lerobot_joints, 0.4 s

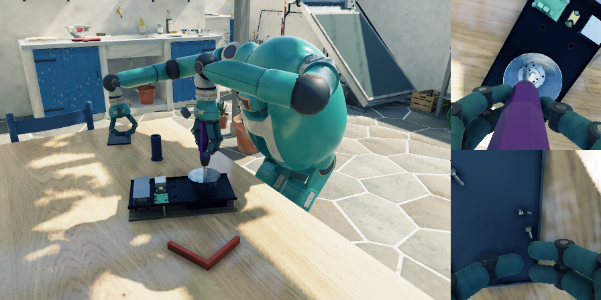R joints 58 71 -35 76 83 -94 -152, 497 -445 23, -14 8 -99, -96 24 15, 4, tips 0 -11 129, 12 10 130, -12 10 130. L joints 97 68 -61 120 -87 95 -9, 439 178 180, 5 3 -100, 14 -99 -2, 22, tips 0 19 145, 12 -21 146, -12 -19 146. Torso joints 422. Base. Camera 892 1031 590, -48 -78 -39, -86 52 1
{"right_j1.pos": 57.7, "right_j2.pos": 71.1, "right_j3.pos": -34.8, "right_j4.pos": 76.4, "right_j5.pos": 82.6, "right_j6.pos": -93.6, "right_j7.pos": -152.1, "right_grip.pos": 3, "right_thumb_x.pos": 0.0, "right_thumb_y.pos": -10.9, "right_thumb_z.pos": 129.4, "right_index_x.pos": 11.5, "right_index_y.pos": 10.2, "right_index_z.pos": 130.5, "right_middle_x.pos": -11.5, "right_middle_y.pos": 9.9, "right_middle_z.pos": 130.4, "left_j1.pos": 97.1, "left_j2.pos": 68.3, "left_j3.pos": -61.1, "left_j4.pos": 119.6, "left_j5.pos": -86.9, "left_j6.pos": 95.4, "left_j7.pos": -8.6, "left_grip.pos": 18, "left_thumb_x.pos": 0.0, "left_thumb_y.pos": 19.3, "left_thumb_z.pos": 144.6, "left_index_x.pos": 11.5, "left_index_y.pos": -21.1, "left_index_z.pos": 145.9, "left_middle_x.pos": -11.5, "left_middle_y.pos": -18.9, "left_middle_z.pos": 145.8, "t1.pos": 421.8, "forward.pos": 0.0, "left.pos": 0.0, "turn_left.pos": 0.0}

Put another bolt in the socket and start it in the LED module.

{"right_j1.pos": 57.8, "right_j2.pos": 71.1, "right_j3.pos": -34.9, "right_j4.pos": 76.3, "right_j5.pos": 82.6, "right_j6.pos": -93.6, "right_j7.pos": -152.1, "right_grip.pos": 3, "right_thumb_x.pos": 0.0, "right_thumb_y.pos": -10.6, "right_thumb_z.pos": 129.1, "right_index_x.pos": 11.5, "right_index_y.pos": 9.4, "right_index_z.pos": 130.2, "right_middle_x.pos": -11.5, "right_middle_y.pos": 9.3, "right_middle_z.pos": 130.6, "left_j1.pos": 96.4, "left_j2.pos": 68.1, "left_j3.pos": -61.5, "left_j4.pos": 119.6, "left_j5.pos": -87.7, "left_j6.pos": 94.9, "left_j7.pos": -8.6, "left_grip.pos": 6, "left_thumb_x.pos": 0.0, "left_thumb_y.pos": 3.3, "left_thumb_z.pos": 138.6, "left_index_x.pos": 11.5, "left_index_y.pos": -7.3, "left_index_z.pos": 141.1, "left_middle_x.pos": -11.5, "left_middle_y.pos": -8.1, "left_middle_z.pos": 142.0, "t1.pos": 421.6, "forward.pos": 0.0, "left.pos": 0.0, "turn_left.pos": 0.0}
